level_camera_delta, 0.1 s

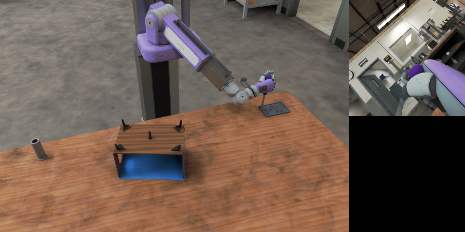R 493 833 1338, 42 -11 90, 86 -26 -43, 0, tips 36 65 102, 19 31 74, 6 29 74, -8 26 70, -20 27 70. Base. Camera 1031, -2 64 77, 100 3 0

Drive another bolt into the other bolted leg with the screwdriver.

R500500500500500500500t499504497i501499488m500500499r500503484l503500484
